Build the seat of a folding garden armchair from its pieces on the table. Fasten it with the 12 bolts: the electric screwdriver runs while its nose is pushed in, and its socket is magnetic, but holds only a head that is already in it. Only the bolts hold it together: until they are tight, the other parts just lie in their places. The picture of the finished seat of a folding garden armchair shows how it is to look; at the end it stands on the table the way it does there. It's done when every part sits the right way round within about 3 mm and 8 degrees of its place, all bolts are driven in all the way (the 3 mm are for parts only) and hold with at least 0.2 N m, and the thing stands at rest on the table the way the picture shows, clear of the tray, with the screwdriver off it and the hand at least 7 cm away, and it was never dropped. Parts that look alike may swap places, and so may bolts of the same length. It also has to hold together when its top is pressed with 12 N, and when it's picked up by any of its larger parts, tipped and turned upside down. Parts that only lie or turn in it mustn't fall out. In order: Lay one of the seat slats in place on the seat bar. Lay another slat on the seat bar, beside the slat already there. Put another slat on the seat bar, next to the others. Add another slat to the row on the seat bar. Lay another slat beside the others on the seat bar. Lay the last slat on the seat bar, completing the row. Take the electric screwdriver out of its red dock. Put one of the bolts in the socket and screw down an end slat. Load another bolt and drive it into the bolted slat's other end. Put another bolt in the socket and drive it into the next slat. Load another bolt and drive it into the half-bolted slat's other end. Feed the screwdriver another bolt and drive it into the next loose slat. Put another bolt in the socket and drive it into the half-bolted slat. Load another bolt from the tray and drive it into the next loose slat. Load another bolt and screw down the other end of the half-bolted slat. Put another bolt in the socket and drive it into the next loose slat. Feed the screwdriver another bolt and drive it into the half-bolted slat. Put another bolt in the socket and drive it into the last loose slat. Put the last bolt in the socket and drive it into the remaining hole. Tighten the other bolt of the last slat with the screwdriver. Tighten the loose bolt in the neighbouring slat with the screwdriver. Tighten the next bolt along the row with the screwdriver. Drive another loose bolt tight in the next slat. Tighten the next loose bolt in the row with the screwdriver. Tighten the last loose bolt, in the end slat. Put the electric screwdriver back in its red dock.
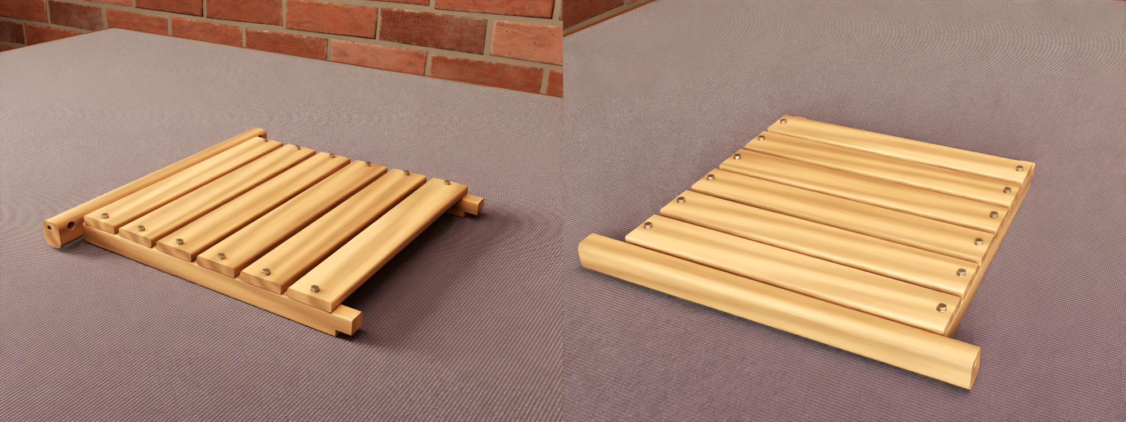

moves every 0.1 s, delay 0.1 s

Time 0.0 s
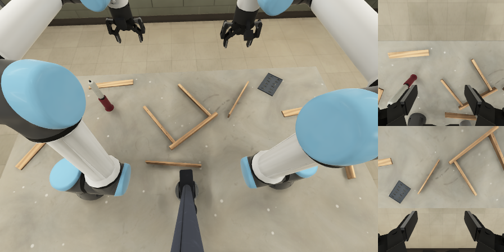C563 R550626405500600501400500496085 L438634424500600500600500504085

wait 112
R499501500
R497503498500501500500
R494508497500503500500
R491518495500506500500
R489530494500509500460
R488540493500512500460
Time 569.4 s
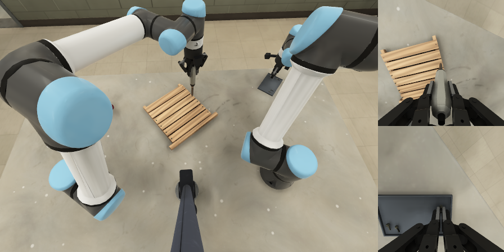C563 R629707437500600500561500579002 L506658400500600500591500541027

hold
hold
hold
hold
L500500500
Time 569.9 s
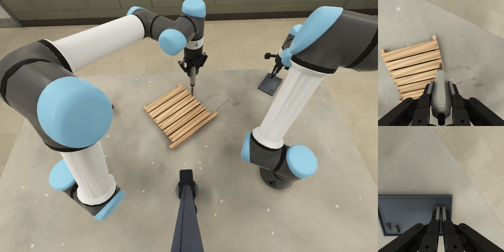C563 R629707437500600500561500579002 L506658400500600500591500541027

L500501500
hold
L499501501
hold
L499501501
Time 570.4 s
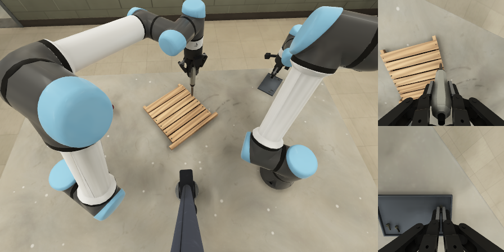C563 R629706437500600500561500579002 L506659400500600500591500541027

L499500500
L499501499
L499500498
L500501498
L501501498
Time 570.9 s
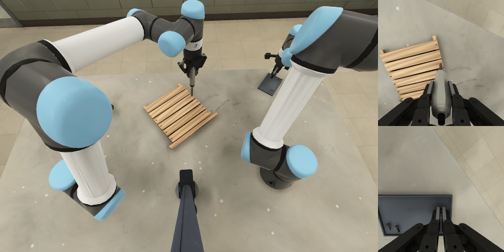C563 R629707437500600500561500579002 L505659400501600500591499541027

L502501499
L502500499
L502501500
hold
L501501501
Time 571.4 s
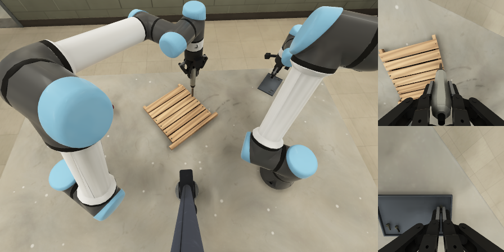C563 R629706437500600500561500579002 L506660399500600500591500541027

L501501502
L501501503
L500500502
L498500502
hold
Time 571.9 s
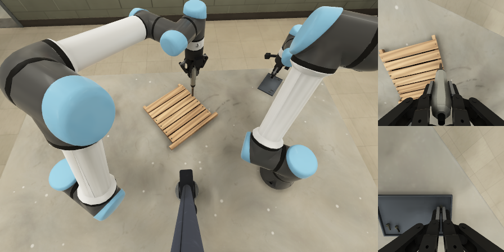C563 R629706437500600500561500579002 L506660400500600499591500541027

L498500501
L498500500
L497500500
L498500499
L500500499
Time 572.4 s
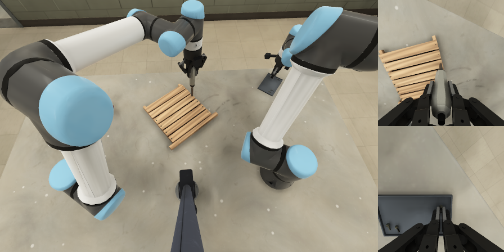C563 R629706437500600500561500579002 L505660400501600500591499541027

L502500499
L502500499
hold
hold
L500501500
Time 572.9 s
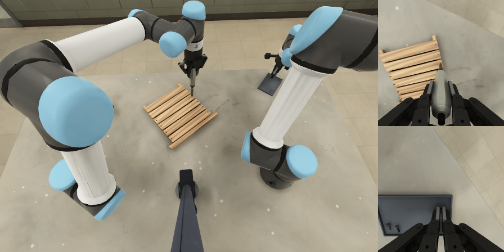C563 R629706437500600500561500579002 L506660400500600500591500541027

hold
hold
hold
hold
hold
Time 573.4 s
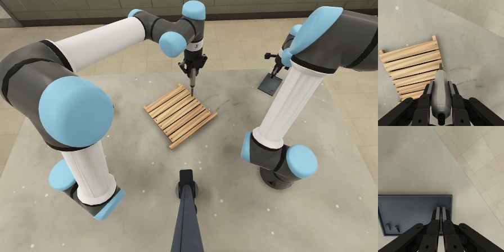C563 R629706437500600500561500579002 L506660400500600500591500541027

hold
hold
hold
hold
hold
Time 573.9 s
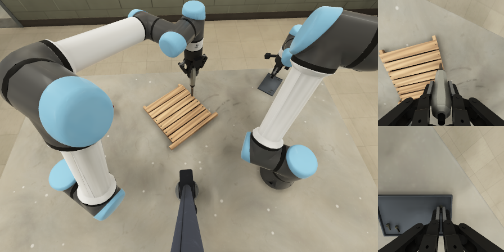C563 R629706437500600500561500579002 L506660400500600500591500541027

hold
hold
hold
hold
hold
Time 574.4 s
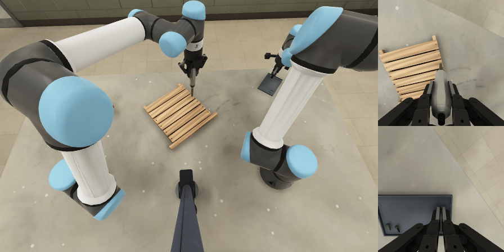C563 R629706437500600500561500579002 L506660400500600500591500541027

hold
hold
hold
hold
hold
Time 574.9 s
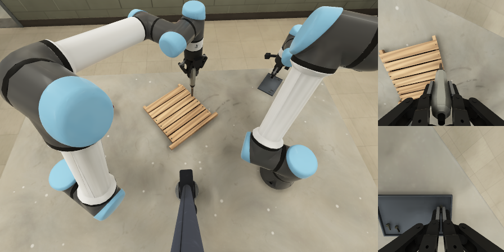C563 R629706437500600500561500579002 L506660400500600500591500541027

hold
hold
hold
hold
R500500500
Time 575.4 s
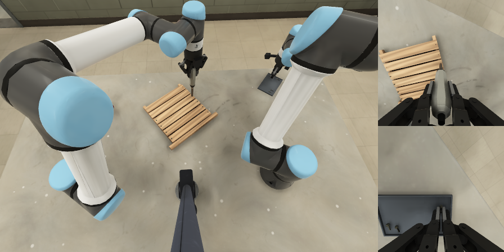C563 R629706437500600500561500579002 L506660400500600500591500541027

R500498500 L500500500
R500493500 L500499500
R499484500 L500499499
R497476499500500501500 L500498499
R493470497500499501500
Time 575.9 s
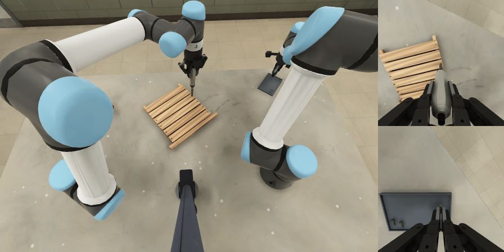C563 R629703437500600500561500579002 L506660400500600500591500541027

R486468492500498502500 L500499500
R474471487501496504500 L500500500
R465477482501493507500 L499500500
R459483478502491509500
R456488477502490511500
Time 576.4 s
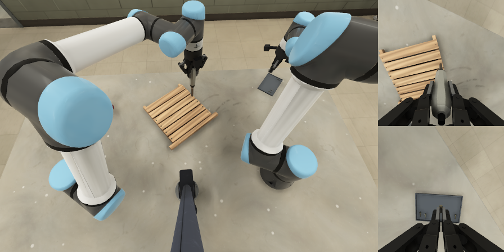C563 R616687430493600502554502584002 L506660400501600500591499541027

R454491476502490511500 L500501499
R454493475502490511500 L500501498
R454495475502490511500 L502501499
R454497475502490511500
R455498474502490512500 L501500502
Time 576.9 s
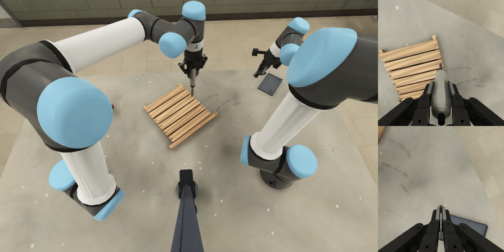C563 R590683417474596504537506593002 L506660399500600500591500541027

R454499474502490512500 L499500502
R454500474502490511500 L497500501
R453501474502490512500 L497500499
R453503474502490512500 L499500497
R453504474502490512500 L501500497
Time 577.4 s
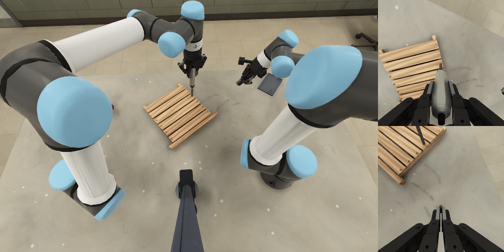C563 R565683404454589502517507598002 L505660400501600500591499541027

R453505475502490512500 L503500499
R454506475502491512500 L503500501
R454506475502491513500 L501500503
R454507475502491513500 L499500504
R455510475502491512500 L497500502
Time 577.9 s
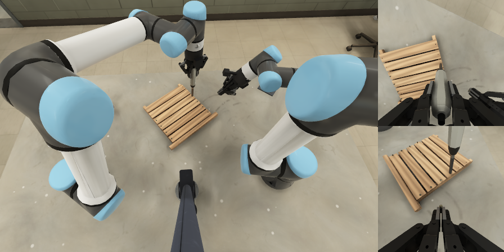C563 R542685392439579496500505600002 L506660400500600500591500541027

R457513477502492512500 L496500499
R459516478501493511500 L498500496
R464518481501494509500 L500500496
R473519486501496506500 L502500498
R484517492 L502501501
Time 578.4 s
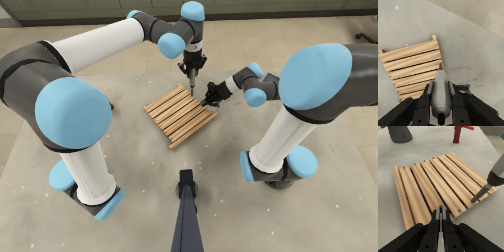C563 R518693379426566488484500599002 L505660399501600501591499541027

R493514497500500502500
R498511499 L500502501
R499507500 L500503500
R500505500 L500504500
R500504500 L500504500
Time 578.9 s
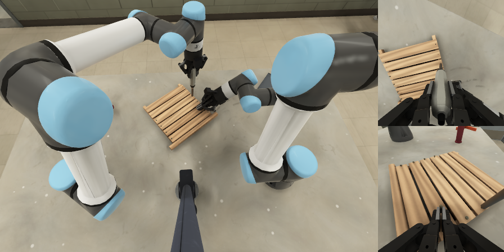C563 R515699378424564488484500599002 L506660400501600500591499541027

L500504500
hold
R500504500
L500504500
hold
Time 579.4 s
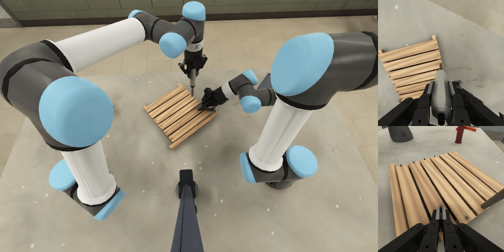C563 R515699378424564488484500599002 L506661400500600500591500541027

hold
hold
hold
hold
L499504500
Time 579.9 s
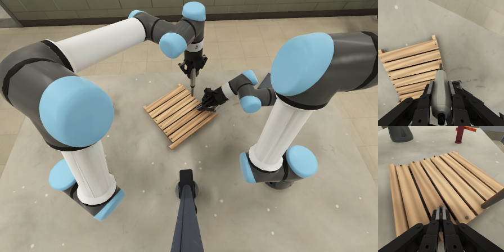C563 R515699378424564488484500599002 L506661400500600500591500541027

hold
hold
hold
hold
hold
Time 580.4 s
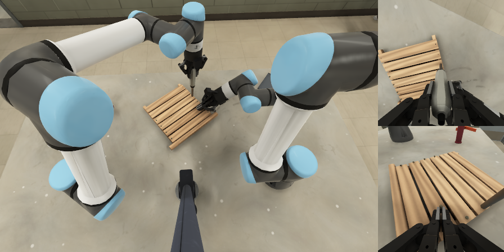C563 R515699378424564488484500599002 L506661400501600500591499541027

L500503500
hold
hold
hold
hold
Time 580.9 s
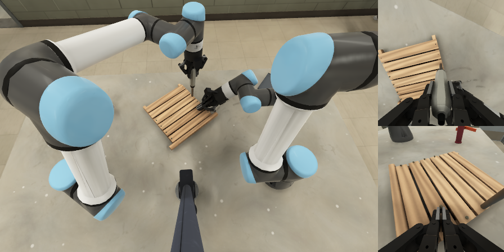C563 R515699378424564488484500599002 L506661400501600500591499541027

hold
hold
hold
hold
hold
